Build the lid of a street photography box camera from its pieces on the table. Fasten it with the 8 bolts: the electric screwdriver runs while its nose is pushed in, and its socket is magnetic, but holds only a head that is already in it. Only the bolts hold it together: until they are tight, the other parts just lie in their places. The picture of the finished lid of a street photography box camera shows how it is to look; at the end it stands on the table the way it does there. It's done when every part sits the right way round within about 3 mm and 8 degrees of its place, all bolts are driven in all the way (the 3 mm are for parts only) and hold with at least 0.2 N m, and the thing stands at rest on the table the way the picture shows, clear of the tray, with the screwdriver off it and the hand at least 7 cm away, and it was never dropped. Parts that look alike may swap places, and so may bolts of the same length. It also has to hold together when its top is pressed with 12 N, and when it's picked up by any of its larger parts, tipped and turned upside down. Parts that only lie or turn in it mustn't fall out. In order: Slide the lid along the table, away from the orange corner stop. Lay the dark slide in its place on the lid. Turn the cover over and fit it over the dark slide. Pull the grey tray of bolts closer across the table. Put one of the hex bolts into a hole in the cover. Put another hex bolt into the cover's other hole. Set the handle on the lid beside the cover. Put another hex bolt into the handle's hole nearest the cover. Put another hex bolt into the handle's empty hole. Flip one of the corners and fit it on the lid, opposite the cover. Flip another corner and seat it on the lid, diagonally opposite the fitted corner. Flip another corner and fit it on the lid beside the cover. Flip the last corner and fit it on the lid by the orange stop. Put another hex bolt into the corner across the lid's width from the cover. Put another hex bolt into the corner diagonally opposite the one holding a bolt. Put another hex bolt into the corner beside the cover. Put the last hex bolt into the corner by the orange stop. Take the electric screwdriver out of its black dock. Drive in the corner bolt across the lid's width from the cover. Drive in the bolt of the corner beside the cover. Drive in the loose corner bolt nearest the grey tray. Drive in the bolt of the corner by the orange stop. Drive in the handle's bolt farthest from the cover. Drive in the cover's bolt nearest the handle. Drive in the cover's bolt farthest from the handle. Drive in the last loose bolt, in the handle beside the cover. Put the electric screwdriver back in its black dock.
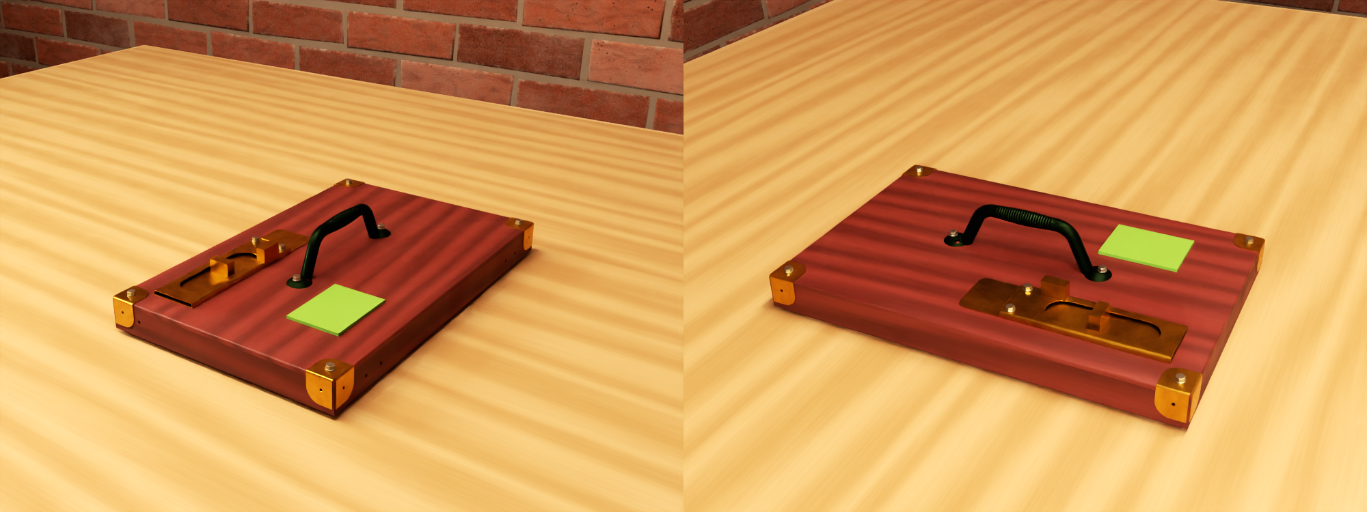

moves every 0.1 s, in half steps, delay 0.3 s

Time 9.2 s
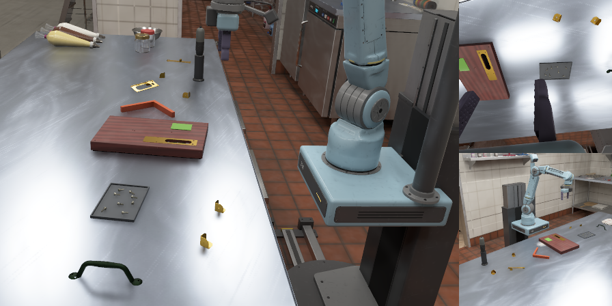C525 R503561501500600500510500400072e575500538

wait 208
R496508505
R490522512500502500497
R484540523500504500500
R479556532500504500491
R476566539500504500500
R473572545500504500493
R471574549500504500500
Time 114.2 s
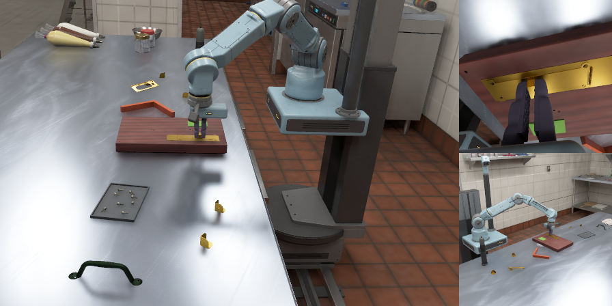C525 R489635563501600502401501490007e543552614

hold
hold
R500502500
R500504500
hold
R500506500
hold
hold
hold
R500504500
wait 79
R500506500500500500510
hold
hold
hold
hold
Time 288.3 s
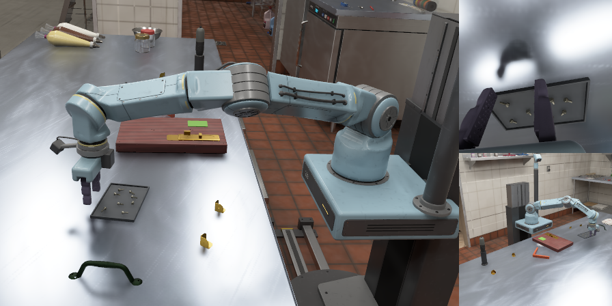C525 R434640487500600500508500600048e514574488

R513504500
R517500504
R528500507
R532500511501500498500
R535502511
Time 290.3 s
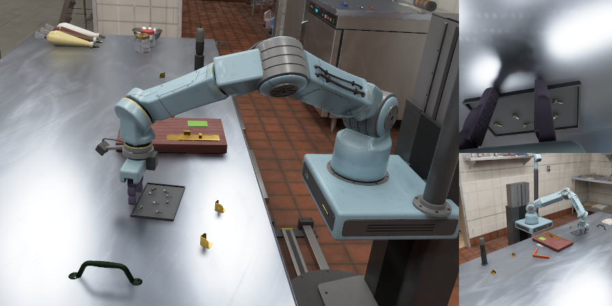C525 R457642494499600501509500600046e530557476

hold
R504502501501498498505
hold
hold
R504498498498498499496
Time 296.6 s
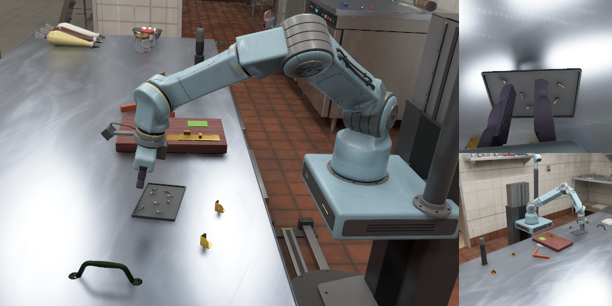C525 R460632489479598498490500600024e540546474

R530468478494476526500
R528468479493478525500
R522472482492480522500
R520480488493484518500
R513488493494488513500
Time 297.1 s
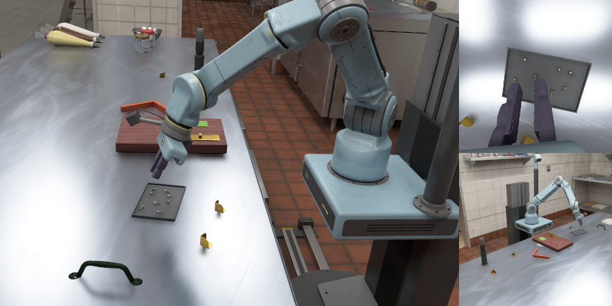C525 R469623483457589486469500595016e554529479

R507492495495490509500
Re497494513
hold
hold
hold
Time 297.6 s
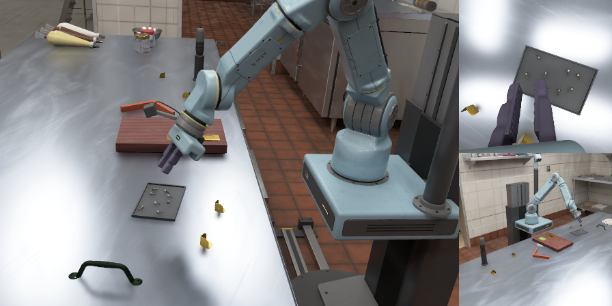C525 R472618481448582476457500590016e558520489

hold
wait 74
R500502500500496500500
R500502500499490502500
R499502502499486502500
R499502502497484503500
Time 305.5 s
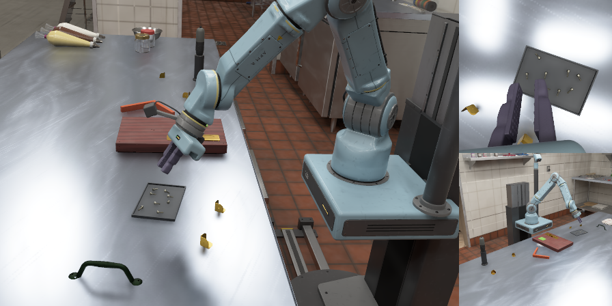C525 R472618481448582475457500590016e557520490

R499504504497480503500
R501506506497476503500
R501508506497472503500
R501510506497468503500
R499510507496466505500
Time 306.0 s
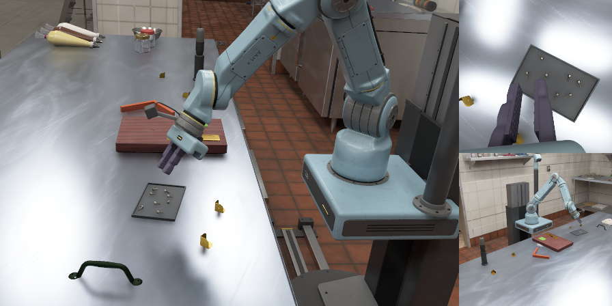C525 R472619481451580466443500582016e554520492

R499512507495464503500
R499512507495462503500
R501514508495462503500
R501514508495462503500
R498512509496462502500
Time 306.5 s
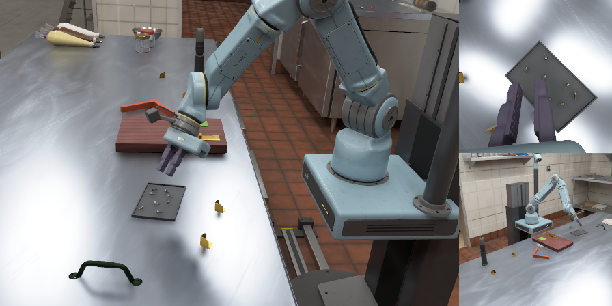C525 R472622483462577449420500560016e546522498

R498512509494462501500
R499514507494462501500
R501514508494464501500
R500514510494464501500
R500514510493462499500
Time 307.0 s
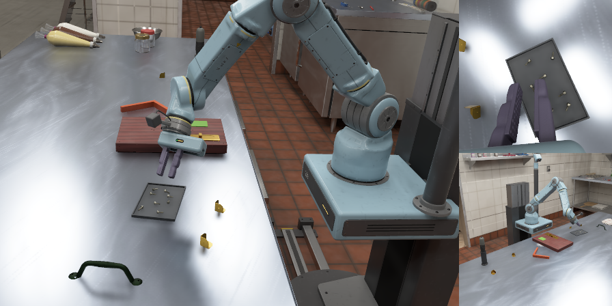C525 R472626485481574435404500528016e535526506

R501514508493462499500
R500514510493462499500
R498514509493462499500
R498514509494464498500
R499512507496464499500
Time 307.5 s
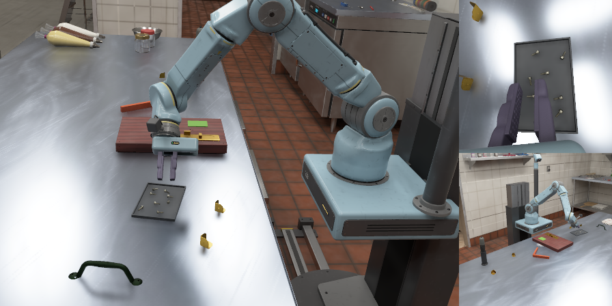C525 R472630488505570428400500493016e525533514

R499512507496466499500
R499512507494468498500
R501510506494470498500
R501508506497472497500
R501508506497474497500
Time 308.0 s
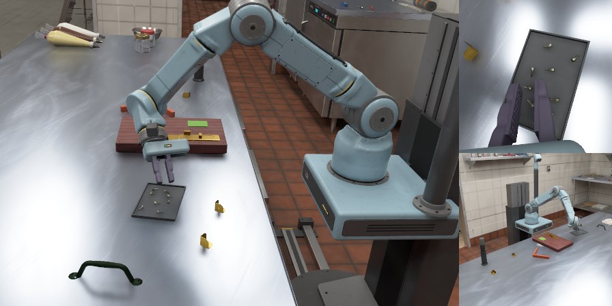C525 R472633490530566431409500460016e516542520

R499510507497476497500
R501508506497478497500
R502506504497480497500
R500506503497480497500
R500506503498482499500
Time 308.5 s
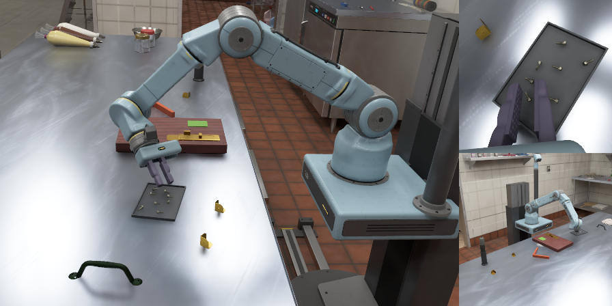C525 R472636492549563439422500438016e510551523

R500506503498482499500
R499504504498484499500
R500506503500484497500
R502504501498484499500
R499504502498486499500
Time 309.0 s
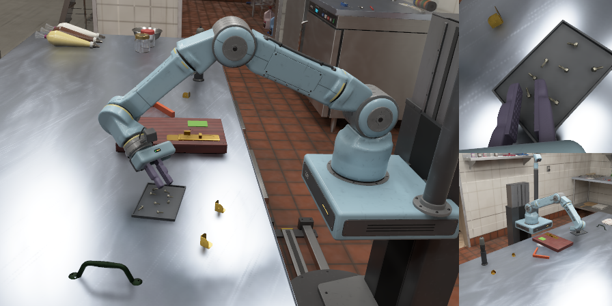C525 R472637493560560447434500425016e507557524

R499502502500488497500
R502502501500488497500
R500502503498488499500
R499502502498488499500
R500500500498490499500
